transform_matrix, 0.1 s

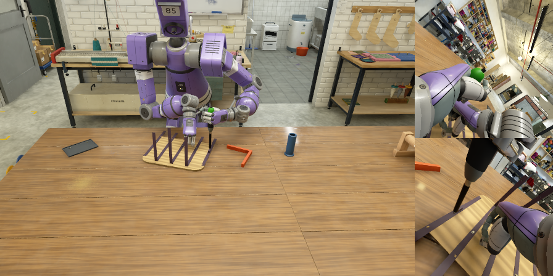R 292 121 788, 0 0 -100, 98 18 0, 0, tips 17 41 106, 20 50 108, 7 45 64, -10 43 57. L 276 149 967, -8 -100 4, -100 8 -5, 0, tips 35 -65 102, 20 -39 66, 5 -38 66, -10 -36 60. Base. Camera 1486 408 1547, -85 -15 -50, -18 98 2
right matrix: -0.184 0.983 0.000 0.292 0.983 0.184 0.001 0.121 0.001 0.001 -1.000 0.788; gripper: 0.000; thumb: 0.017 0.041 0.106; index: 0.020 0.050 0.108; middle: 0.007 0.045 0.064; ring: -0.010 0.043 0.057
left matrix: -0.051 -0.996 -0.077 0.276 0.044 0.075 -0.996 0.149 0.998 -0.054 0.040 0.967; gripper: 0.000; thumb: 0.035 -0.065 0.102; index: 0.020 -0.039 0.066; middle: 0.005 -0.038 0.066; ring: -0.010 -0.036 0.060
base: 0.000 0.000 0.000

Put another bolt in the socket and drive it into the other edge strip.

right matrix: -0.184 0.983 0.001 0.293 0.983 0.184 0.001 0.121 0.001 0.001 -1.000 0.788; gripper: 0.001; thumb: 0.018 0.044 0.104; index: 0.019 0.048 0.106
left matrix: -0.053 -0.995 -0.079 0.276 0.038 0.077 -0.996 0.150 0.998 -0.056 0.033 0.965; thumb: 0.034 -0.066 0.102; index: 0.021 -0.046 0.057; middle: 0.005 -0.045 0.059; ring: -0.010 -0.044 0.054
